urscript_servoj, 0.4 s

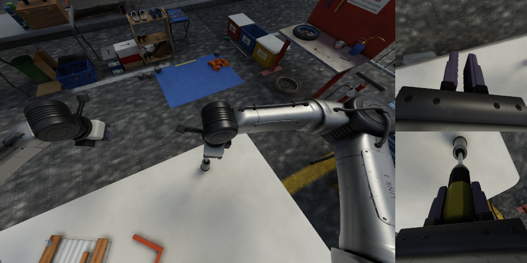R joints 90 26 -87 123 92 -93 12, 381 -47 257, 0 0 -100, 100 -9 0, 32. L joints 55 67 -45 129 75 -98 53, 432 330 261, 26 0 -97, 0 -100 0, 13. Torso joints 313. Base. Head 0 62. Camera 224 0 683, 47 0 -88, 0 -100 0
servoj([1.5707, 0.4612, -1.5111, 2.1546, 1.5982, -1.6224, 0.2164]) # right
rq_move(168) # right
servoj([0.9574, 1.1740, -0.7890, 2.2493, 1.3035, -1.7191, 0.9242]) # left
rq_move(221) # left
set_torso([0.313])
set_base([0.000, 0.000, 0.0000])
set_head([-0.0009, 1.0826])

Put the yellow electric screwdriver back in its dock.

servoj([1.5217, 0.4638, -1.5425, 2.1525, 1.5399, -1.5921, 0.2102]) # right
rq_move(255) # right
set_base([0.000, 0.000, 0.0001])
set_head([-0.0037, 1.0817])
